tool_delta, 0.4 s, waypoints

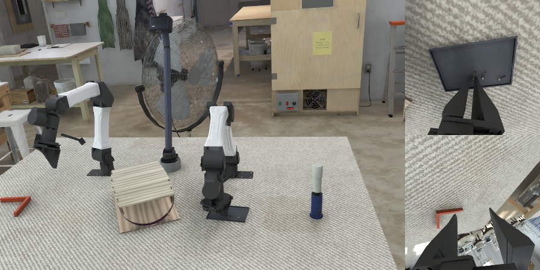R -654 666 1452, -22 85 -47, 43 -35 -83, 69. L 17 835 1281, 1 100 1, 81 0 -59, 11. Camera 852, -3 37 93, 100 8 0

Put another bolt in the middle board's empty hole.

R500500500499500500500 L500500502500500500495
